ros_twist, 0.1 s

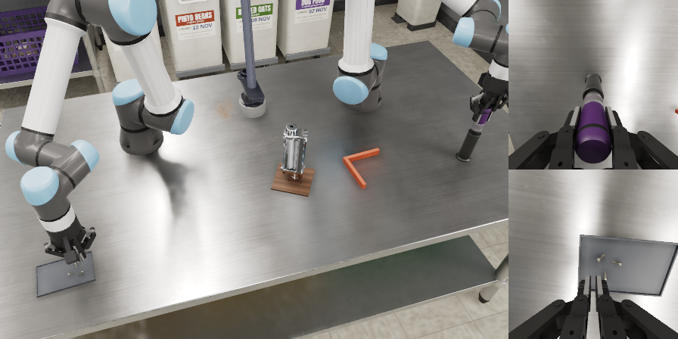R 528 -624 57, -1 1 -100, 15 -99 -1, 6. L 445 614 183, 0 0 -100, 1 -100 0, 32. Camera 1279 -348 1043, -67 19 -72, 27 96 -1

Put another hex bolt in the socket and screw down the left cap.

right_twist: {linear: {x: 0.016, y: -0.053, z: -0.013}, angular: {x: -0.04, y: -0.06, z: -0.12}}
right_gripper: {position: 0.008}
left_twist: {linear: {x: 0.000, y: 0.000, z: 0.000}, angular: {x: 0.00, y: 0.00, z: 0.00}}
left_gripper: {position: 0.022}
